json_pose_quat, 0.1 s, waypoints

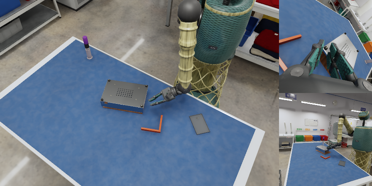R 666 -290 918, 42 -76 -50, -69 -62 37, 19. Base. Camera 1462 -102 2132, -56 -20 -81, -32 95 -1
{"arm": {"position": [0.666, -0.290, 0.918], "rotation": [0.342, 0.823, -0.268, 0.366], "gripper": 0.019}, "base": [0.000, 0.000, 0.000]}

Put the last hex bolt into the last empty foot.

{"arm": {"position": [0.694, -0.248, 0.918], "rotation": [0.289, 0.867, -0.152, 0.376], "gripper": 0.020}}
